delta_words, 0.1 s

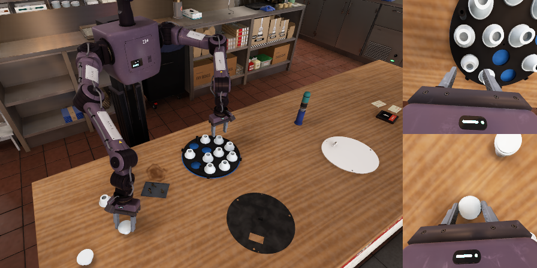R -293 897 518, -6 94 -33, -98 0 18, 54. L 97 851 1039, -1 100 0, -86 -1 -51, 63. Base. Camera 928, 0 64 77, 100 0 0

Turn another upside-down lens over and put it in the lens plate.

R up 2 tipaway 0 close 10 L left 1 B500500500
